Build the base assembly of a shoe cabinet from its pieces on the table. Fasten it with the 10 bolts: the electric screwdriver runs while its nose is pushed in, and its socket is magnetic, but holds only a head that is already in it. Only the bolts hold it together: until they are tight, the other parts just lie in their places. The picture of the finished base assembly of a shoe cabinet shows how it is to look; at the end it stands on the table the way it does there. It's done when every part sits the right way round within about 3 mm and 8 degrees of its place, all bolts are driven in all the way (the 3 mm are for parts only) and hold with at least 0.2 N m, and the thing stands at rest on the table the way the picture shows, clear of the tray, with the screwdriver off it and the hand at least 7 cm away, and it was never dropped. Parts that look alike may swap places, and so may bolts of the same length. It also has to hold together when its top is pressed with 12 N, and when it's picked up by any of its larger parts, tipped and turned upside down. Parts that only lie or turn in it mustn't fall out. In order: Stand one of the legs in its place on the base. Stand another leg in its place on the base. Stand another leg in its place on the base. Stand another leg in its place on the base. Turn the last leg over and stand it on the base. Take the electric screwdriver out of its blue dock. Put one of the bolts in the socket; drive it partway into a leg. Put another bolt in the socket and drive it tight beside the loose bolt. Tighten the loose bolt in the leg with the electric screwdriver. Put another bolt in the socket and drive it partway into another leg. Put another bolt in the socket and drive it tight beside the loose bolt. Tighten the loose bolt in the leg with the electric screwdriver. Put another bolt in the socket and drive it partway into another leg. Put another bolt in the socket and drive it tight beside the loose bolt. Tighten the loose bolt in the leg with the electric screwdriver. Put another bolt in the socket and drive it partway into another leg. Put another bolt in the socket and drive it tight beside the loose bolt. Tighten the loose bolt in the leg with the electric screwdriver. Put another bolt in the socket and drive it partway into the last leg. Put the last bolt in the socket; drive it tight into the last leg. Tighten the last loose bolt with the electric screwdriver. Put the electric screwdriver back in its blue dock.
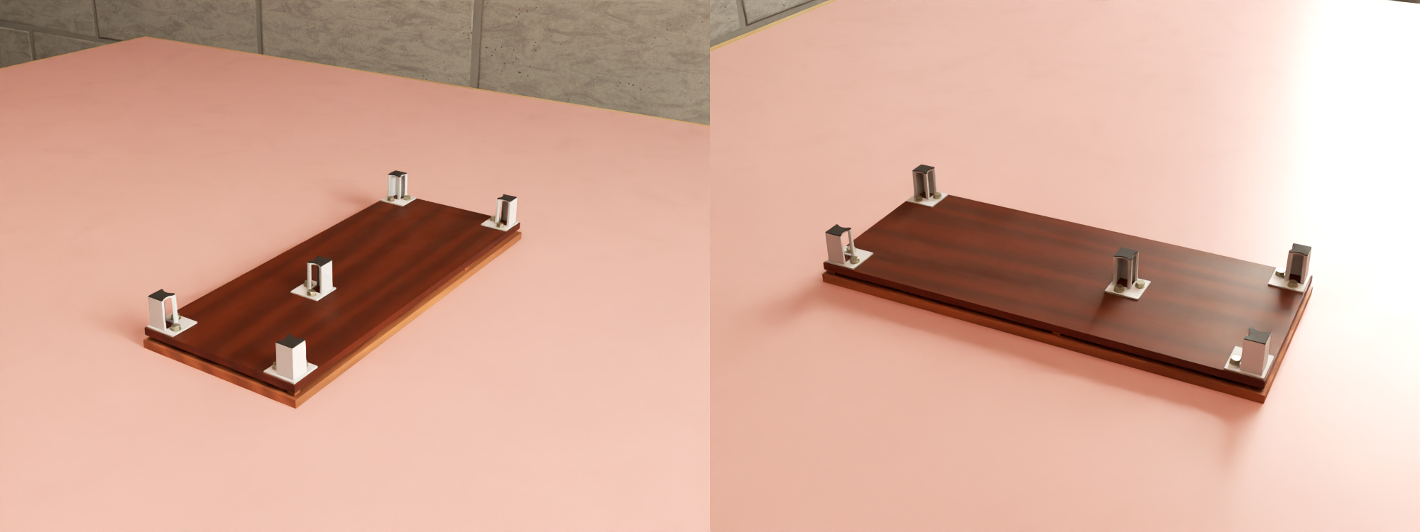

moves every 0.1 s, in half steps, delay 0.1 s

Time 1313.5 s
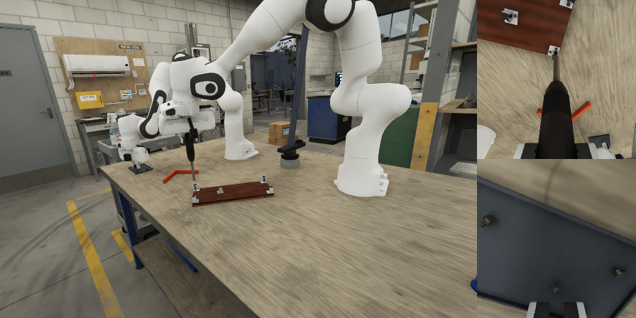C518 R348600552500600501589501454014e424470591 L448548463489596526408500462028e562454438

R500500500500500500497
hold
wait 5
R500500500500500500503
hold
hold
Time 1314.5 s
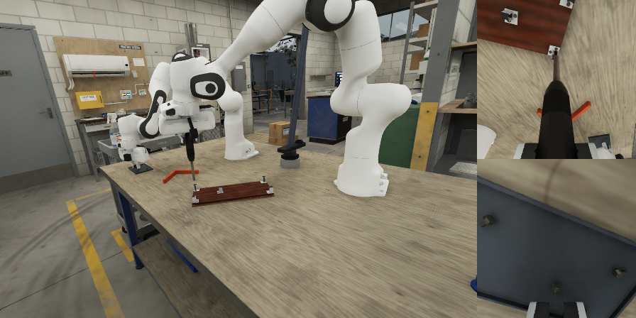C518 R348600552500600501589501454011e423470591 L448548463489596526408500462028e562454438

R500500500500500500497
hold
hold
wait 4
R500500500500500500503
hold
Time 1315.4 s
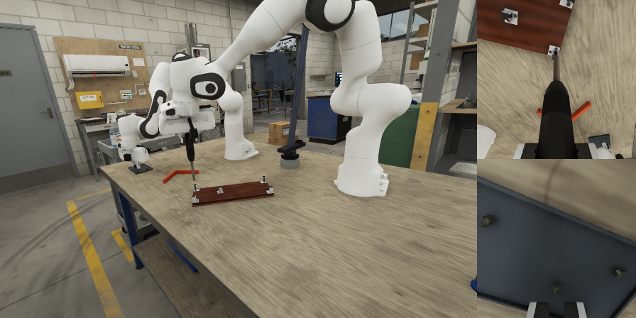C518 R348600552500600501589501454011e423470591 L448548463489596526408500462028e562454438

hold
R500500500500500500497
hold
hold
hold
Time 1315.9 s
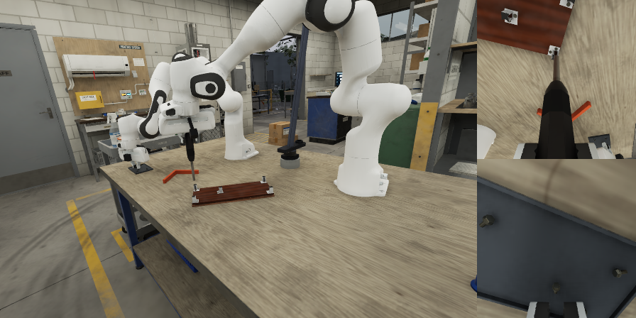C518 R348600552500600501589501454011e423470591 L448548463489596526408500462028e562454438

hold
R500502500500504500500
R499512502500512500500
R497518501498516499503
R498514499
R498504499500504500500
R500500500502500501497
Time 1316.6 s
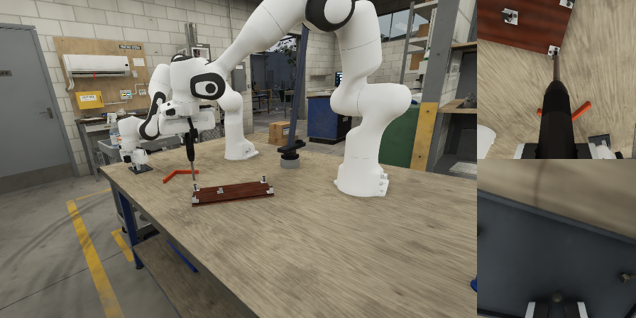C518 R348603552500600500585500447014e422472591 L448548463489596526408500462028e562454438

hold
R500500500500500500500
hold
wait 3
R500500500500500500503
hold
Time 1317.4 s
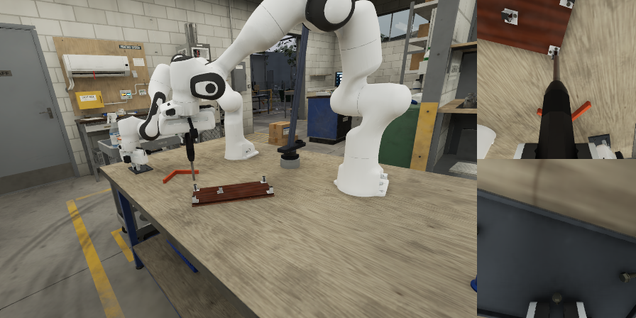C518 R348603552500600500584500446011e422472590 L448548463489596526408500462028e562454438

hold
R500500500500500500497
hold
hold
hold
hold
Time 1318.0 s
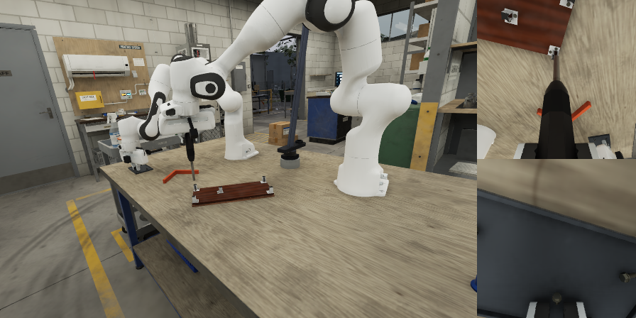C518 R348603552500600500584500446011e422472590 L448548463489596526408500462028e562454438

hold
hold
hold
R500500500500500500503
hold
hold
R500500500500500500497
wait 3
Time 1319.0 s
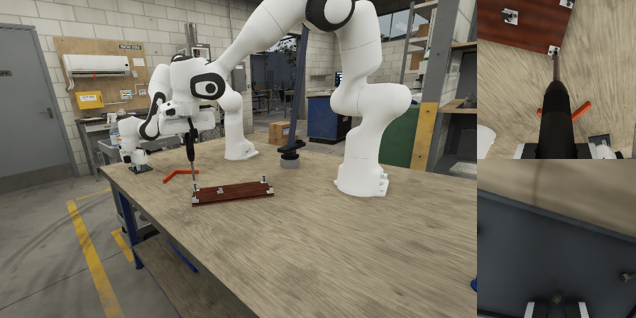C518 R348603552500600500584500446014e422472590 L448548463489596526408500462028e562454438

hold
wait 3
R500500500500500500503
hold
R500500500500500500497
hold
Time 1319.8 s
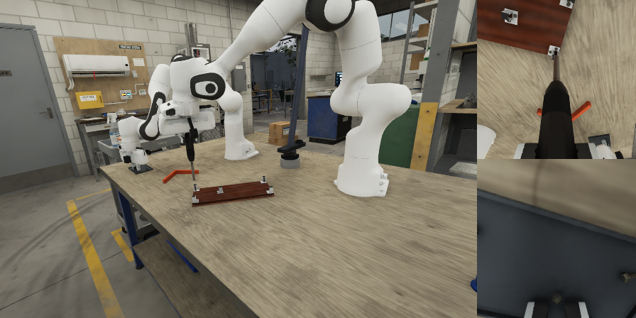C518 R348603552500600500584500446014e422472590 L448548463489596526408500462028e562454438

hold
R500500500500500500497
hold
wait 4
R500500500500500500504
R500500500500500500504
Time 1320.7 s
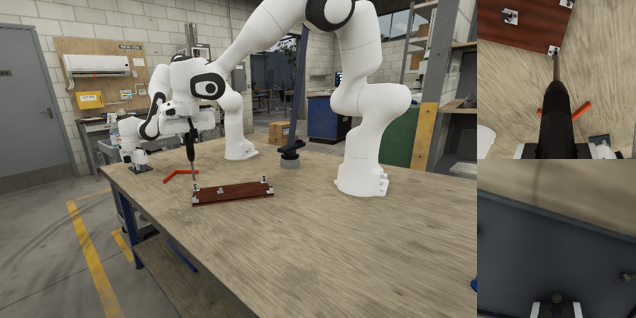C518 R348603552500600500584500446006e422472590 L448548463489596526408500462028e562454438

R500500500500500500504
R500500500500500500497
hold
hold
hold
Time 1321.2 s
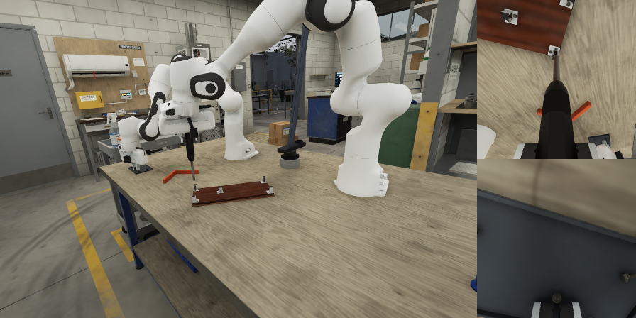C518 R348603552500600500584500446004e422472590 L448548463489596526408500462028e562454438

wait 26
R500502500
Re501500491
hold
hold
hold
hold
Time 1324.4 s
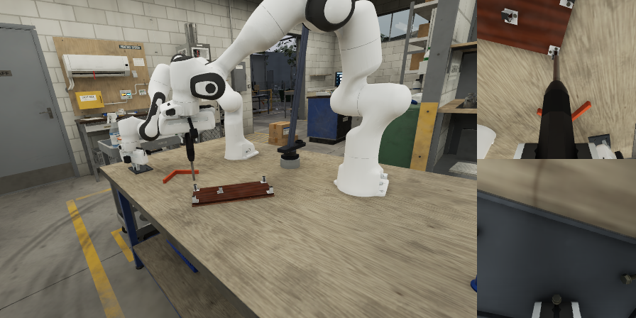C518 R348603552500600500584500446004e422472589 L448548463489596526408500462028e562454438

hold
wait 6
R500500500500500500495
hold
hold
hold
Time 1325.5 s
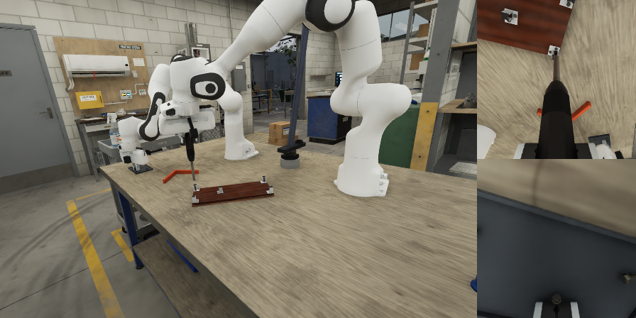C518 R348603552500600500584500446002e422472589 L448548463489596526408500462028e562454438

hold
hold
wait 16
R500494500
R500486500
R505474496503504499500
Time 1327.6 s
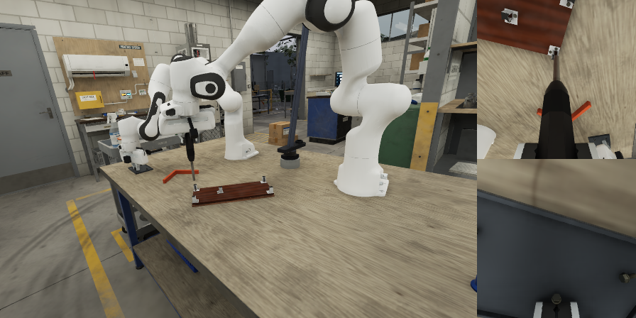C518 R348602552500600500584500446002e423471589 L448548463489596526408500462028e562454438

R515468491505508496500
R531466477509512494500
R547468468511518490500 L500500500
R566474457516526486500
R582482451518534483500 L500498500
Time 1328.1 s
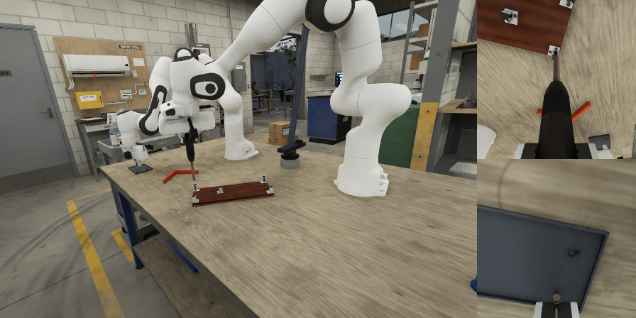C518 R356595547505600506577500437002e428465585 L448548463489596526408500462028e562454438

R592488443520536480500
R594488439520536477500
R595488438516536475500
R597490439515538474500e507498478
R599492440513538473500
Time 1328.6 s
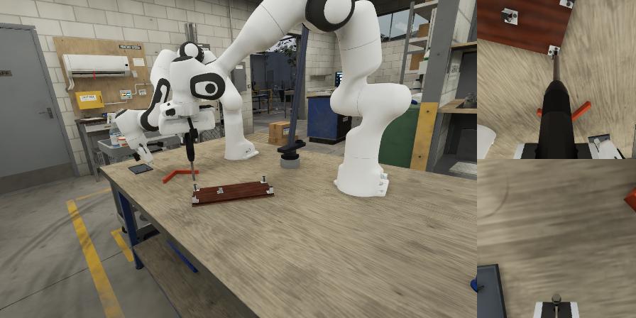C518 R379591532527595517552500415002e434460575 L447548463489596526408500462028e562454438

R599494440512538470500
R599490440510538470500
R597486439508538469500
R596484440505538470500
R597486439503538469500
